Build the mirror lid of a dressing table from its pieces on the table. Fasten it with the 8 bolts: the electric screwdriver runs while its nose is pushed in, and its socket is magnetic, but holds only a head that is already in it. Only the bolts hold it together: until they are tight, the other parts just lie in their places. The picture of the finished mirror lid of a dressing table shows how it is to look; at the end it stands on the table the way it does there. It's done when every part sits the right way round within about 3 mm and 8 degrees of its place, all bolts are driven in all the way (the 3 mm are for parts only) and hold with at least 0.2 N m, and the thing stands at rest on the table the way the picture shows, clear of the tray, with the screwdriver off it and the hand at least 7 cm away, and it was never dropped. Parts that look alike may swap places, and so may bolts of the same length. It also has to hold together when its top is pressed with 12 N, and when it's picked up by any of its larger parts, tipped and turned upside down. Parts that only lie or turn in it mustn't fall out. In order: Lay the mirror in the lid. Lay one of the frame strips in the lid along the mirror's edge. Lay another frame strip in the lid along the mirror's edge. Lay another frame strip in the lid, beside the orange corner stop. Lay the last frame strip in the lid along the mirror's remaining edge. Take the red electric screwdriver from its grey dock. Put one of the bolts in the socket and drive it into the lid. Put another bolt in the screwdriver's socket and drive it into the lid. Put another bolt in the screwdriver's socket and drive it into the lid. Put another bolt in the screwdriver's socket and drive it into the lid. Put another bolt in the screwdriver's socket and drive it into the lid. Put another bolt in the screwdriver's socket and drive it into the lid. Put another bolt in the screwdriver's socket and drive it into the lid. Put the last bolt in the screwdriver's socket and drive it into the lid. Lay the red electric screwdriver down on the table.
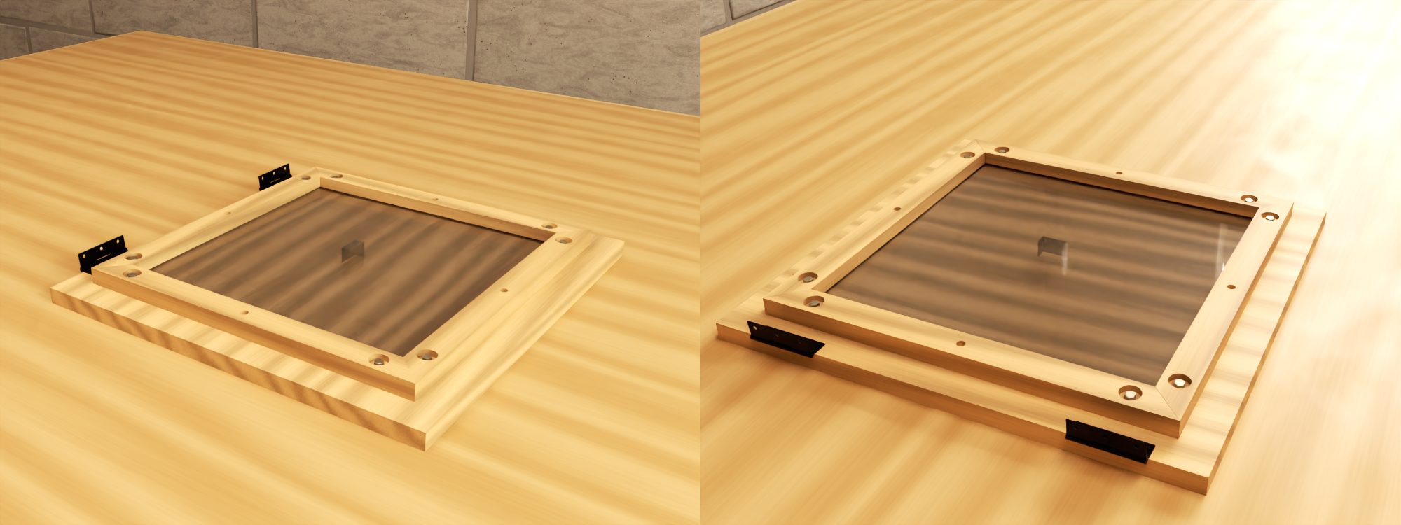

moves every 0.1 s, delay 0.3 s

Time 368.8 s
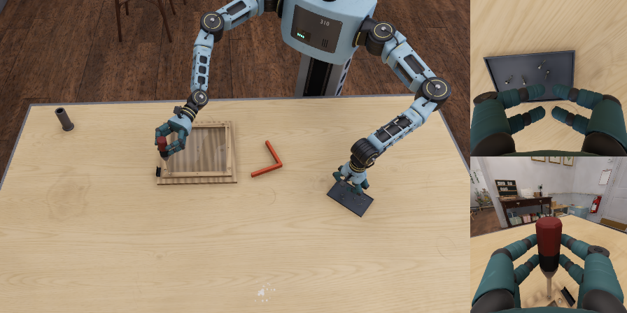C554 R435765448452520415412493548025t518480631i519521630m481521630r481480631e474723565 L602801428497600504430495571007t519512609i519488609m481488609r481512609e661724476

R501507502
R501508502
R501508502
R500509502
R500509502
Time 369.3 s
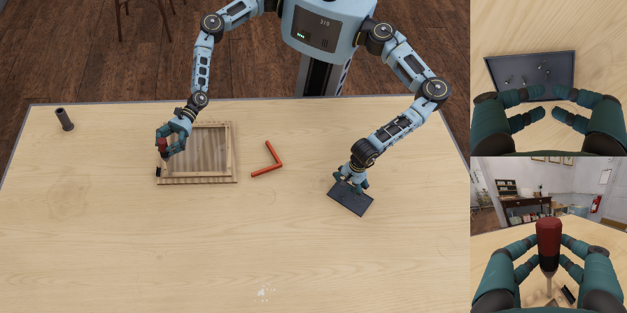C554 R435767449452520415412493548025t518480631i519521630m481521630r481480631e474725565 L602801428497600504430495571007t519512609i519488609m481488609r481512609e661724476

R501508502
R501510502
R500508501
R500505501
R500504501t500525489
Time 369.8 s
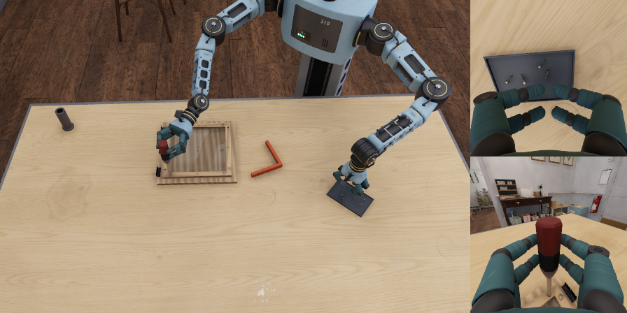C554 R435770449452520415412493548025t518480631i519521630m481521630r481480630e475727564 L603801428497600504430495571007t519512609i519488609m481488609r481512609e661724476

hold
hold
L500499501
hold
hold
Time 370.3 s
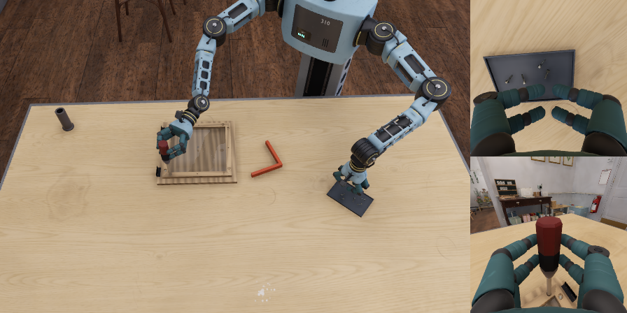C554 R435771449452520415413493548025t519480631i519521630m481521630r481480631e476728563 L602801428497600504430495571007t519512609i519488609m481488609r481512609e660724476

hold
hold
hold
R500504501
hold
